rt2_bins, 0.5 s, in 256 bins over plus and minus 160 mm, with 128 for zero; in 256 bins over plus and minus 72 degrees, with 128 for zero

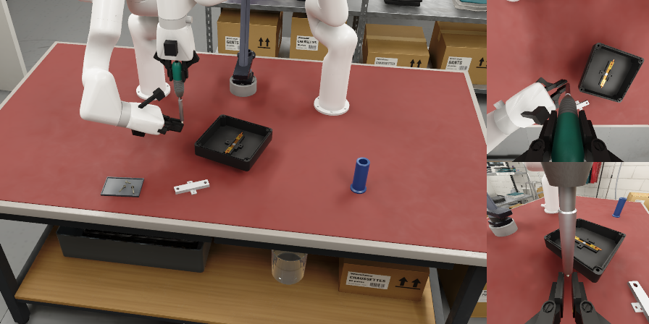R 409 -155 878, -39 82 -42, 91 43 0, 11. L 398 -132 1059, 0 0 -100, 0 100 0, 30. Camera 1718 254 1869, -76 -11 -64, -15 99 0

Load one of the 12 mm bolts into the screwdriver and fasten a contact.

0 132 121 128 128 128 128 221 128 128 128 128 128 128 254
